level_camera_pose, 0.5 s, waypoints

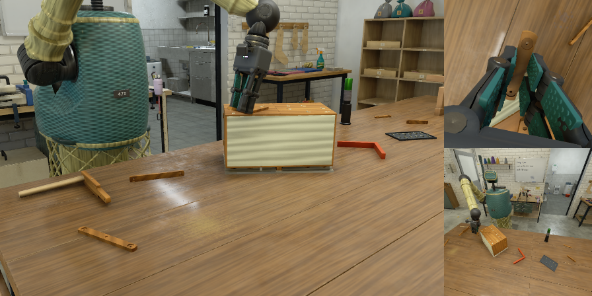R 50 181 990, -23 95 -22, -70 0 72, 15. Base. Camera 387, 0 29 96, 100 1 0
R513545498477595478430500572015 B500500500

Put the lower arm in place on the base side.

R522531513491590457402500521000
